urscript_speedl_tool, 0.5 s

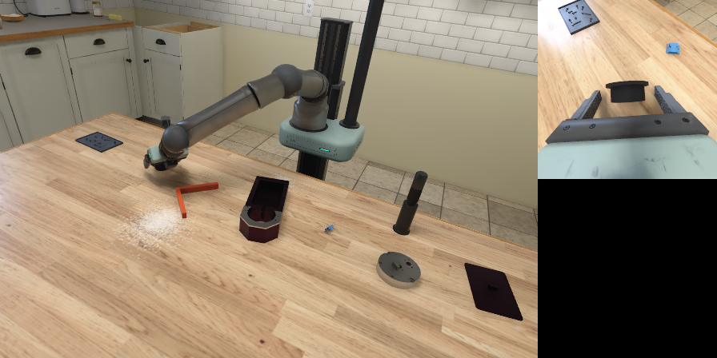R -307 580 987, -39 69 61, 84 0 54, 96. Base. Camera 617, 4 53 85, 100 -8 0

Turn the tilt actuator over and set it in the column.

speedl(in_tool([0.010, 0.002, -0.003, 0.00, -0.18, 0.00]), a=5)
rq_move(32)
set_base([0.000, 0.000, 0.000])
